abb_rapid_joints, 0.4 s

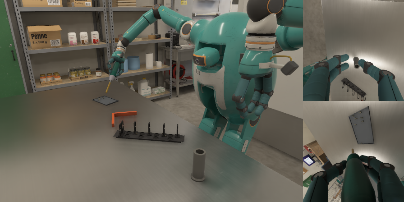R joints 35 116 -67 95 0 39 -67, 394 -535 935, 54 42 -73, -82 5 -57, 26, tips 0 -22 144, 12 22 146, -12 21 146. L joints 69 93 -47 100 -79 97 26, 425 433 1041, 0 0 -100, 100 0 0, 22, tips 0 20 145, 12 -19 147, -12 -18 146. Torso joints 474. Base. Camera 883 732 1259, -48 -80 -36, -85 52 -2
T_ROB_R: MoveAbsJ [34.9,115.6,-67.2,94.8,-0.2,38.8,-67.1], vmax, fine, tool0;
T_ROB_R: g_MoveTo 25.8;
T_ROB_R: Set_thumb [0.0,-21.6,144.5];
T_ROB_R: Set_index [11.5,22.2,146.4];
T_ROB_R: Set_middle [-11.5,20.5,146.5];
T_ROB_L: MoveAbsJ [69.3,93.2,-46.8,99.6,-79.5,96.6,26.2], vmax, fine, tool0;
T_ROB_L: g_MoveTo 21.8;
T_ROB_L: Set_thumb [0.0,20.3,145.0];
T_ROB_L: Set_index [11.5,-18.8,146.6];
T_ROB_L: Set_middle [-11.5,-18.4,146.2];
Set_torso [473.6];
Set_base [0.0,0.0,0.0];

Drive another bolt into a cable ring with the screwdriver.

T_ROB_R: MoveAbsJ [32.1,114.2,-71.7,92.4,15.9,42.7,-53.2], vmax, fine, tool0;
T_ROB_R: g_MoveTo 11.2;
T_ROB_R: Set_thumb [0.0,4.3,132.5];
T_ROB_R: Set_index [11.5,-1.4,137.2];
T_ROB_R: Set_middle [-11.5,-0.5,137.6];
T_ROB_L: MoveAbsJ [69.2,93.2,-46.8,99.6,-79.5,96.5,26.2], vmax, fine, tool0;
T_ROB_L: g_MoveTo 22.0;
T_ROB_L: Set_thumb [0.0,19.5,145.0];
T_ROB_L: Set_index [11.5,-18.6,146.5];
T_ROB_L: Set_middle [-11.5,-18.5,146.2];
Set_base [0.0,0.1,0.0];
